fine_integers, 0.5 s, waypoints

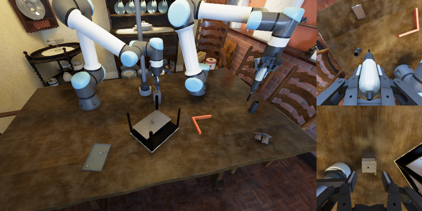R 151 67 914, 0 0 -100, 100 -6 0, 58. L 379 612 1067, 1 -1 -100, -37 -93 1, 32. Camera 957 -89 1446, -74 15 -66, 20 98 0
15098,6677,91421,22826,21554,-63,5783,37870,61158,106736,30739,-5873,261,3235

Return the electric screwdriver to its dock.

15100,6680,91424,22826,21555,-67,5782,37737,66637,107222,31121,3243,160,2255
